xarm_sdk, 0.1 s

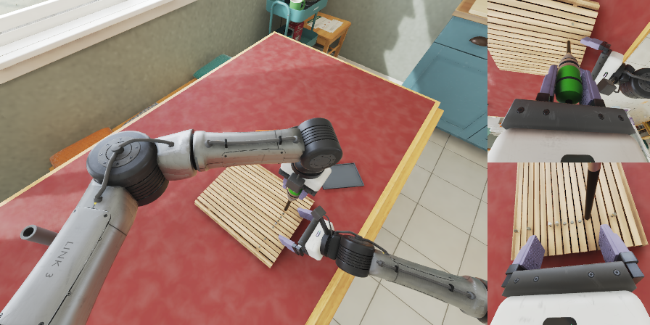R 403 -150 48, 54 66 -53, 78 -63 0, 94. L 462 -135 198, -1 0 -100, -63 -77 0, 37. Base. Head 0 58. Camera 229 0 680, 54 0 -84, 0 -100 0
right.set_servo_cartesian([403.3, -150.0, 47.7, 180.0, -58.2, 50.9])
right.set_gripper_position(850)
left.set_servo_cartesian([462.4, -135.3, 197.7, 179.9, 0.4, -39.3])
left.set_gripper_position(336)
base.move(0.0, 0.0, 0.0)
head.move(-0.3, 57.6)

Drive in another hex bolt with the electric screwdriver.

right.set_servo_cartesian([403.2, -149.9, 46.7, 180.1, -58.0, 50.8])
left.set_servo_cartesian([462.4, -135.2, 195.9, 180.0, 0.3, -39.3])
left.set_gripper_position(251)
base.move(0.1, 0.2, 0.0)
head.move(-0.4, 57.6)
